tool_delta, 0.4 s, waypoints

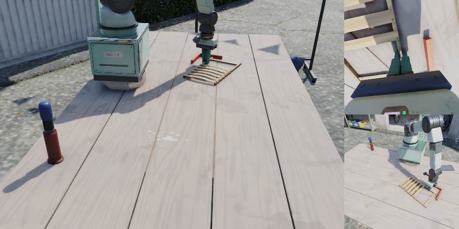R 173 621 1693, 0 100 0, -85 0 52, 7. Camera 634, 0 48 88, 100 0 0

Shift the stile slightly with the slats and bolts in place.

R493501500500500500493
